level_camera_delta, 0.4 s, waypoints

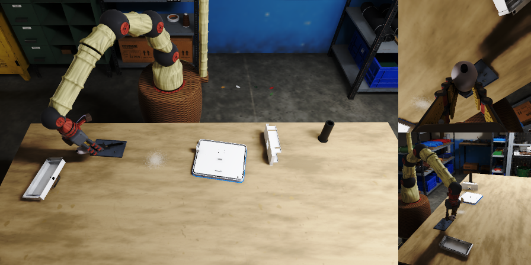R -450 1045 835, 24 94 26, -70 -2 72, 29. Base. Camera 1893, 0 75 66, 100 0 0

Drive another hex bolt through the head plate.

R497496496500500500471 B500500500
